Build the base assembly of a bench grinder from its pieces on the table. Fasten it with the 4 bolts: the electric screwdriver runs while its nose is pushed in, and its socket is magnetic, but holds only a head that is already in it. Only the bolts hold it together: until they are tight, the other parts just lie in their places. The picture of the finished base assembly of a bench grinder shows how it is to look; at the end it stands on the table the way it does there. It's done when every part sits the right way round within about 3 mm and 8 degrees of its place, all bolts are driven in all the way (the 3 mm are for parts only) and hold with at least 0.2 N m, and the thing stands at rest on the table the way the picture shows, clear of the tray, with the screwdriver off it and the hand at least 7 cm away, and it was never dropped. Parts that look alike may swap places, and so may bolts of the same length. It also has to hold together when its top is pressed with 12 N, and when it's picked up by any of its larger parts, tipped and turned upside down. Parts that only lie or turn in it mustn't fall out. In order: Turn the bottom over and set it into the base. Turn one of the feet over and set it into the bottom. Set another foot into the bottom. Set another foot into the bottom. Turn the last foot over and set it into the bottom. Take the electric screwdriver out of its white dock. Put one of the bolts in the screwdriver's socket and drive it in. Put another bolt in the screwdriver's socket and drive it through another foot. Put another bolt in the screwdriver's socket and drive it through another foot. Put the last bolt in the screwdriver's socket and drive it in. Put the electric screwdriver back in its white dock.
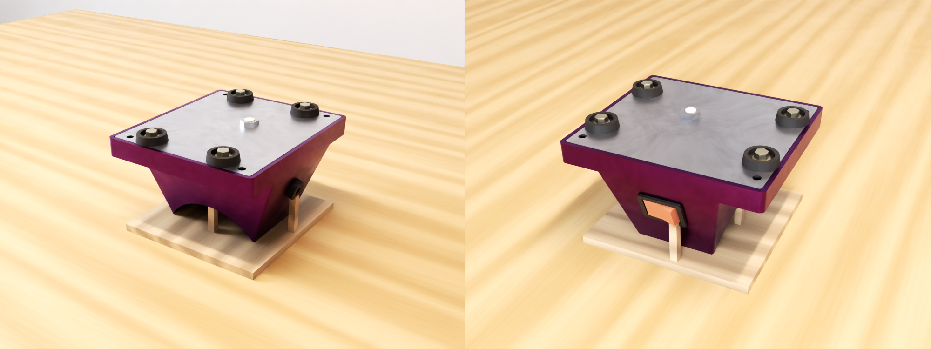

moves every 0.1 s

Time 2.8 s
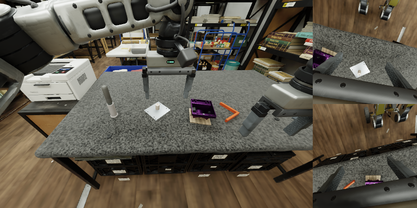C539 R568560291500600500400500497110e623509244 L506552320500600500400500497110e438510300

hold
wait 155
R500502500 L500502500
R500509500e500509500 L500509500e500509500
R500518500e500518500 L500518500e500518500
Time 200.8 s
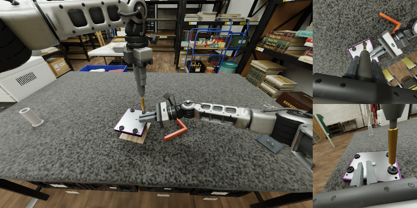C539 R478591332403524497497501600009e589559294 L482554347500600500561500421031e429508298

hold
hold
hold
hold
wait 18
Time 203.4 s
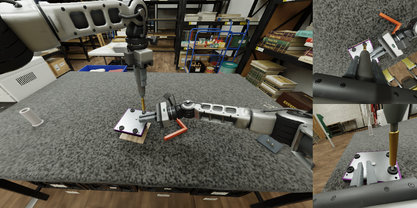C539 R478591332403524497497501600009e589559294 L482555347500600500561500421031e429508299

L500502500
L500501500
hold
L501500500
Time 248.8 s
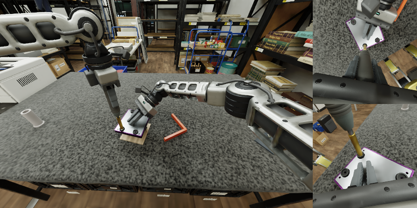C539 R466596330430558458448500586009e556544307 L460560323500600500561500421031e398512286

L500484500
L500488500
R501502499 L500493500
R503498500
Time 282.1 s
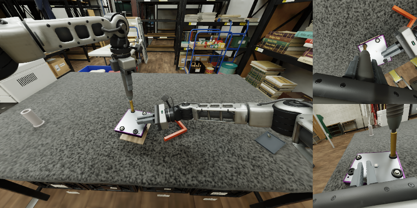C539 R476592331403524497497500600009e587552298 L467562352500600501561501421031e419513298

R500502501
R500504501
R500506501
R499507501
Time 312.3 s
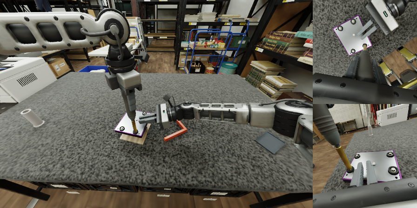C539 R478593332403524497497500600010e588553297 L475561320500600500561500421031e408510292

Re500495502 L500507500
L499508500e500501500
hold
hold
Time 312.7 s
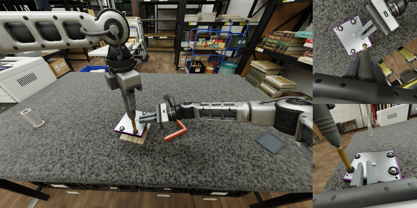C539 R478592332403524497497500600010e587551297 L475562320500600501561500421031e408509292

L500508500
hold
hold
L499508500
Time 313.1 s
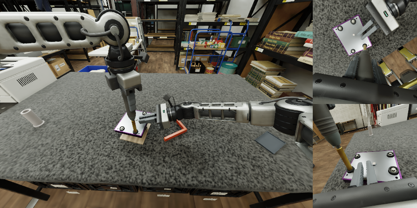C539 R478592332403524497497500600010e587551297 L475562320500600501561500421031e408509292

L500508500
hold
L500508500
L500509500
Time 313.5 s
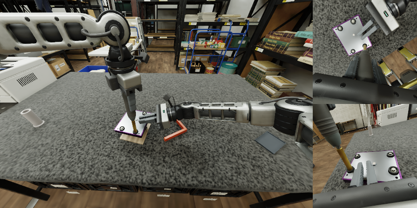C539 R478592332403524497497500600010e587551297 L475562320500600500561500421031e409509292

hold
hold
hold
hold
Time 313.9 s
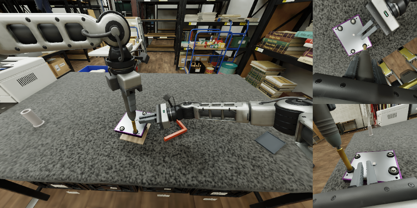C539 R478592332403524497497500600010e587551297 L475562320500600500561500421031e409509292

hold
L500508500
hold
hold
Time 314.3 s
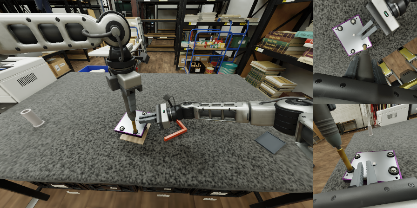C539 R478592332403524497497500600010e587551298 L475562320500600500561500421031e409509292

hold
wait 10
L499504500
L498500500
L499498499
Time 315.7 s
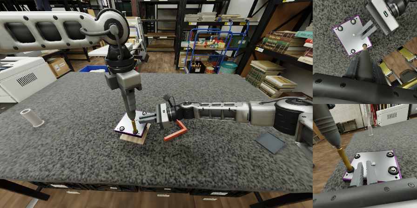C539 R478592332403524497497501600010e587551297 L475561320500600500561500421031e408509291

L499499499
L500503500
L500507500
L500510500
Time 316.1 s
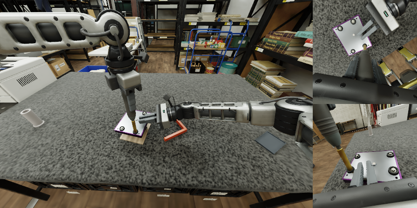C539 R478592332403524497497500600010e588551297 L475562320500600500561500421031e408509292

L500509500
L500508500
hold
hold
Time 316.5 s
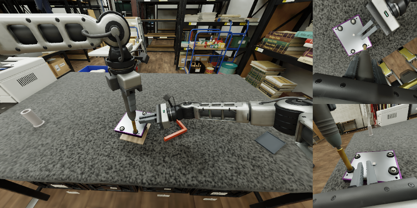C539 R478592332403524497497500600010e587551297 L475562320500600500561500421031e409510292

hold
L499508500
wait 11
R500501501
R500503501
R500506500
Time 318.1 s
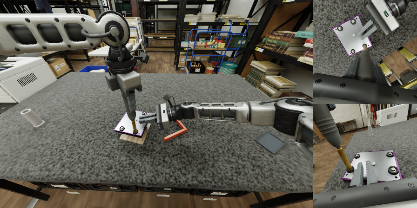C539 R478593332403524497497500600010e587551297 L475562320500600500561500421031e408510292

R500507500
R499508501
R499507501 L499507500
R499506501 L499503499
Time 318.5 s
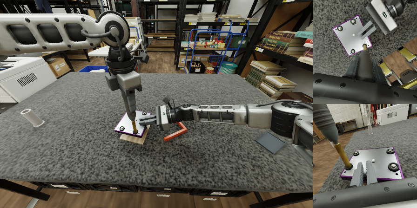C539 R478596332403524497497500600010e587553297 L475562320500600500561500421031e408510292

L500497499
R500505500500500499500 L500491500
L499488500
L499484500
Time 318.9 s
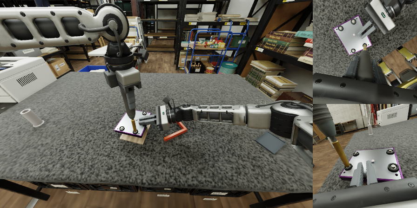C539 R478595332403523497497500600010e586554297 L475559319500600500561500421031e408508291

L500487500
R501502500 L501492500
R503499500
R506493500
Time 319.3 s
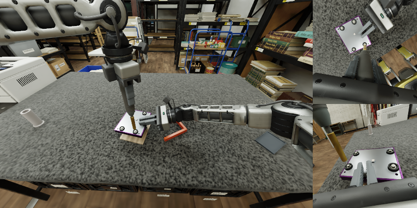C539 R478595332403524497497500600010e587553297 L475555319500600500561500421031e409507291

R507487500500500499500
R513486499500500497500 L500499500
R521489497499500493500
R531493496499501488500
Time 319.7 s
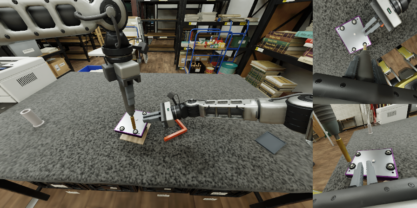C539 R484590331404529497497501600010e592546296 L475555319500600500561500421031e409507291

R540497496499501483500 L500499500
R547501495498501479500
R552504493498501476500
R555506491498501475500
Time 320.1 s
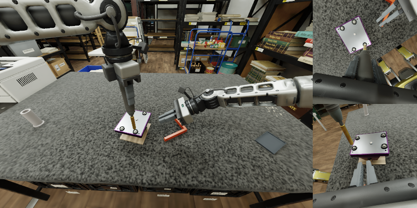C539 R504590329417556498500503600010e600525291 L475555319500600500561500421031e409507291

R557506490498501475500e511461480
R558505491498502475500e513472478
R558505492498502474500e512478479
R558504492499502474500e511483481
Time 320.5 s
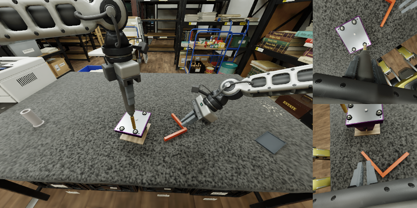C539 R529592325442582499505505600010e605511281 L475555319500600500561500421031e409507291

R558504491499502474500e511490481
R558504491499502474500e512497482
R558504490499503474500e514503483
R553502492500503476500e514507485
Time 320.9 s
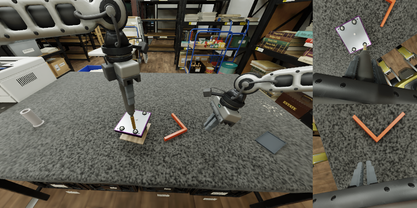C539 R554593320476597499510503599010e611509273 L475555319500600500561500421031e409507291

R547502493500502480500e512510488
R535502495500501485500e509510491
R522501497500501490500
R511501498
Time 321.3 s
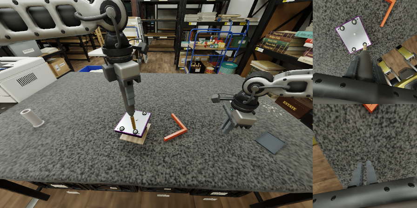C539 R569594318498600500513500599010e615513268 L475555319500600500561500421031e409507291

R504500500500500498500
hold
hold
hold
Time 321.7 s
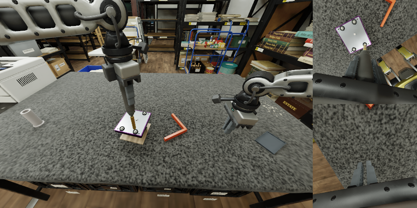C539 R570594318500600500513500599010e615513268 L475555319500600500561500421031e409507291

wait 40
R500498500e501503499 L500497500
R500494500 L500492500
R500489500e503504497 L500485500
R499485500e504505497 L501479500
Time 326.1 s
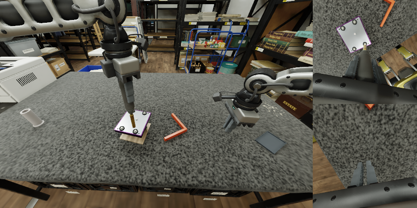C539 R570591318500600500513500599010e616514267 L475552319500600500561500421031e409505290

R499486500e503506497 L501478499
R500489500 L500482499
R500493500 L500487499
Re501502500 L500493500
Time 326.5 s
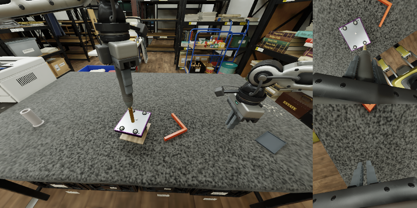C539 R570586318500600500513500599010e617515266 L475544319500600500561500421031e411502289

L500498500
hold
hold
hold
L499499500 B498500504
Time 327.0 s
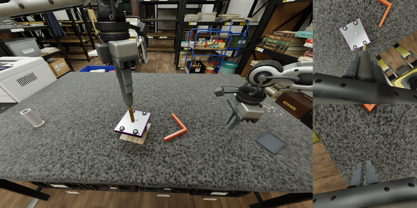C539 R570586318500600500513500599010e618516266 L475544319500600500561500421031e411502289

R496500503500499500500 L496499499500499500500 B492500514
R489499507500497500500 L489499496500497500500 B483500529
R482499510500495500500 L482498494500495500500 B475499542
R478499512500494500500 L479498493500494500500 B468498554
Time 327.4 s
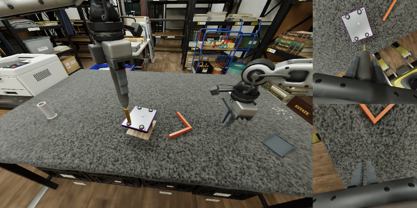C539 R565586321500600499509501600010e614514271 L471544318500600500564500423031e407503287

R479500512500494500500 L481499494500495500500e483499489 B463498563
R482500509500495500500 L483499494500496500500 B460498569
R485499507501497500500 L486498495500496500500 B458497572
R491500505501498500500 L491499497500497500500 B457497573
